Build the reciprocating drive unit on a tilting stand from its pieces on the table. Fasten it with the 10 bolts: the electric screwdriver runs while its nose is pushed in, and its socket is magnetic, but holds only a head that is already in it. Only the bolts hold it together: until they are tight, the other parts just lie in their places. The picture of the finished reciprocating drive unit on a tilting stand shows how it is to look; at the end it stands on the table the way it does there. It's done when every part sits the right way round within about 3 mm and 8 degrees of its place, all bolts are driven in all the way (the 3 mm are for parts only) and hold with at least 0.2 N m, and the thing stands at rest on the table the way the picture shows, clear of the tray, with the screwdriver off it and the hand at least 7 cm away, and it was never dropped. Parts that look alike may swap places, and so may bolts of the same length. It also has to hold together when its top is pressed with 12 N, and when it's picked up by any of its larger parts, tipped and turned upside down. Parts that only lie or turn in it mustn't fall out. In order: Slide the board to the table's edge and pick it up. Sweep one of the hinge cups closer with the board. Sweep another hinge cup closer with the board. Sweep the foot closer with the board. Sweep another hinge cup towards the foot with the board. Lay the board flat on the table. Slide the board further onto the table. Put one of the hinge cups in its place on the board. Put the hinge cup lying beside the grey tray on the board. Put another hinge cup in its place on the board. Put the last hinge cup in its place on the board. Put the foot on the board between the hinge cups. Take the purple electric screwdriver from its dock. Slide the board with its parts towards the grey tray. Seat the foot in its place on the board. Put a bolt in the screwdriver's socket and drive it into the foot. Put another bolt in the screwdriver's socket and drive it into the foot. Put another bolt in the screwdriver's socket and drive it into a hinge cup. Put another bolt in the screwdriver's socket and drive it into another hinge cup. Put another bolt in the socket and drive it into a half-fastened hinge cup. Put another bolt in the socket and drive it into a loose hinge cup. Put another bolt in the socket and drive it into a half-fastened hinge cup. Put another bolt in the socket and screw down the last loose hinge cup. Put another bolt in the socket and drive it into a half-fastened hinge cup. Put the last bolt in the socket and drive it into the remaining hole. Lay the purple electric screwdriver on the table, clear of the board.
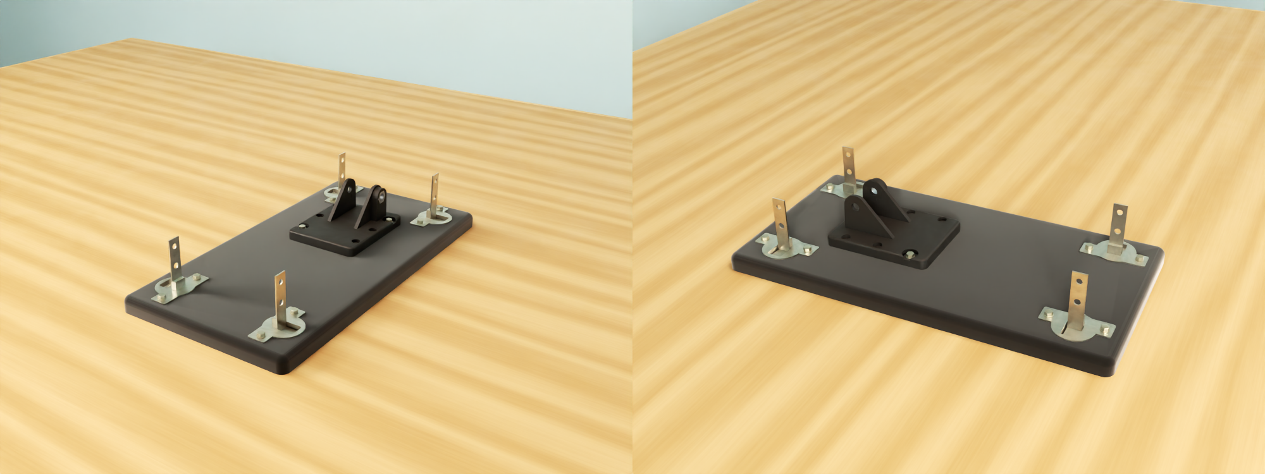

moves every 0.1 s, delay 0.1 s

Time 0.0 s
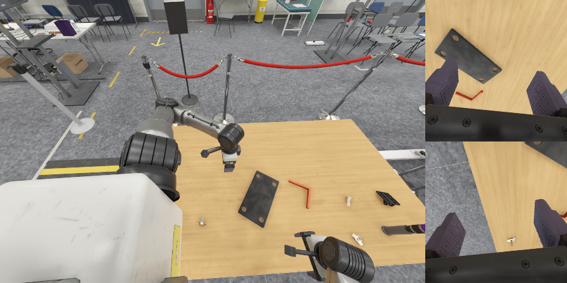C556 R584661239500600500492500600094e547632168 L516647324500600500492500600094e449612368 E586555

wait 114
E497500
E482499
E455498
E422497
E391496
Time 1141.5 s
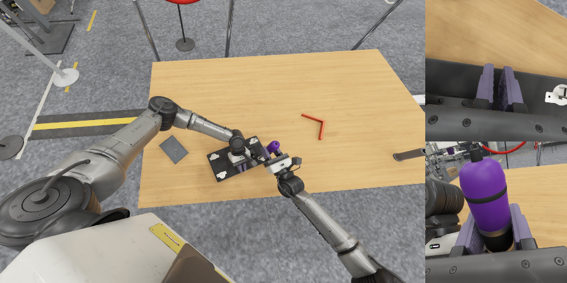C569 R560648303463498593593499537036e609619191 L538683283524577441407500462011e453615324 E534568

hold
hold
hold
hold
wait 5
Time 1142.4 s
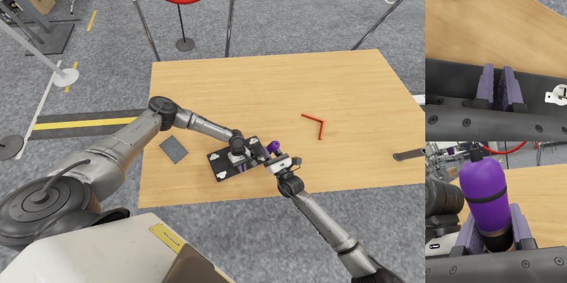C569 R560649303463498593593499537036e609620190 L538682283524577441407500462011e453615324 E534568

hold
hold
hold
hold
hold
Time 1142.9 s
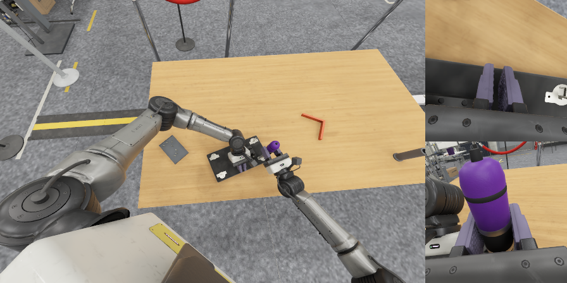C569 R560649303463498593593499537036e609620190 L538683283524577441407500462011e453615324 E534568

hold
hold
L500501500
L500502500
L499502500
L499503500
L499504499
L499504499
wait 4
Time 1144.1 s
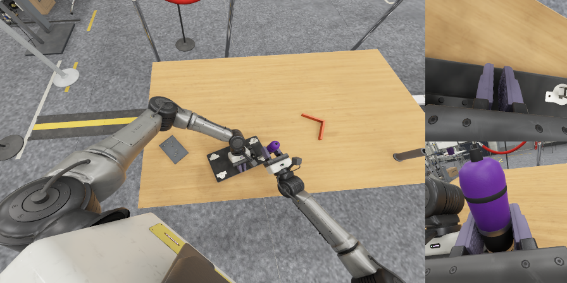C569 R560649303463498593593500537036e609620190 L538683283524577441407500462011e453615324 E534568

hold
hold
hold
hold
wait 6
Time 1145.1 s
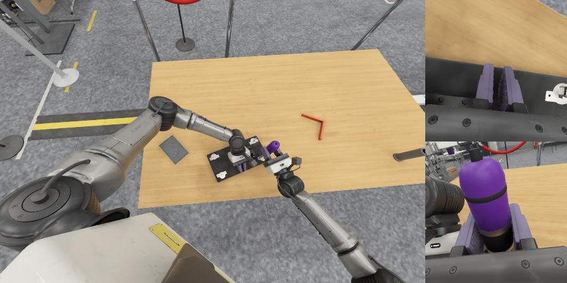C569 R560649303463499593593499537036e609620190 L538683283524577441407500462011e453615324 E534568

hold
hold
hold
hold
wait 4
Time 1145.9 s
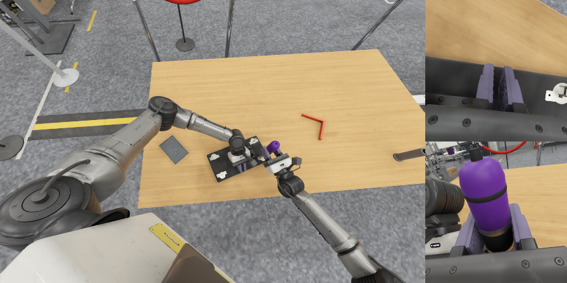C569 R560649303463499593593499537036e609620190 L537683283524577441407500462011e453615324 E534568

hold
hold
hold
hold
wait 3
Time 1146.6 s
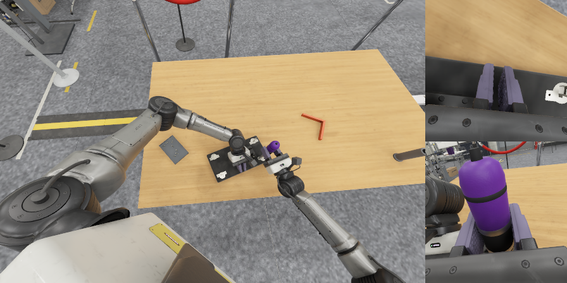C569 R560649303463499593593500537036e609620190 L537683284524577441407500462011e453615324 E534568

hold
hold
R501504498
R501503498
R501502498
